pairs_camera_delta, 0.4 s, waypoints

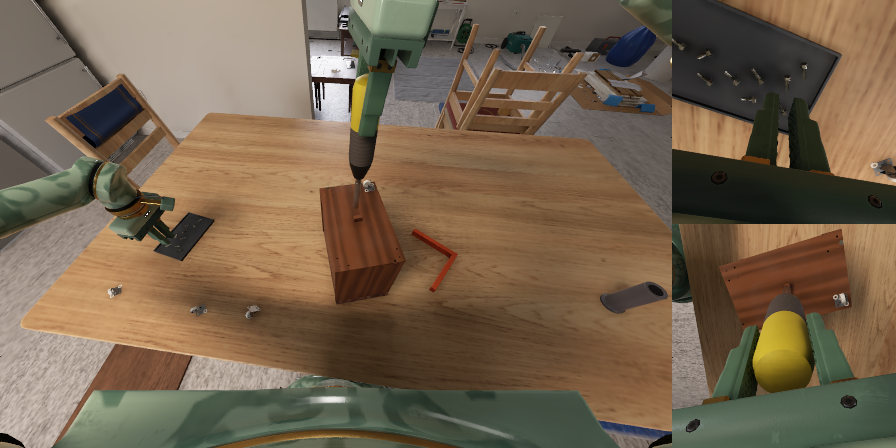R 36 -140 290, -9 60 80, -13 -80 58, 37. L -461 37 608, 0 59 81, -16 80 -58, 10. Base. Head 0 54. Camera 562, 0 -59 -81

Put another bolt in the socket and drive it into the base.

R: position x=+0 y=-1 z=-1 grip=-37 | L: position x=+1 y=+7 z=+8 rotation rx=-0.1 ry=-1.1 rz=-1.5 grip=+2 | base forward=+0 left=+0 turn_left=+0.0 | head pan=+0.0 tilt=-0.1
